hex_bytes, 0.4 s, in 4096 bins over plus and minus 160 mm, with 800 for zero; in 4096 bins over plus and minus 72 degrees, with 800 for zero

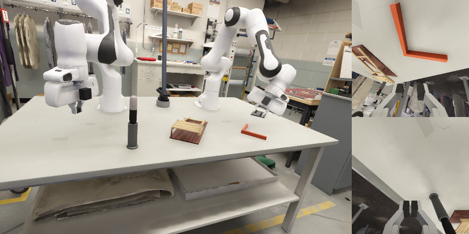R -328 235 642, 1 100 1, 28 -1 96, 3. L 482 279 983, -47 86 -19, 76 29 -59, 22. Camera 406, 3 33 94, 100 -10 0

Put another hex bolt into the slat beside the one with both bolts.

802800800800800800EB9AD590265479B70B483B9D
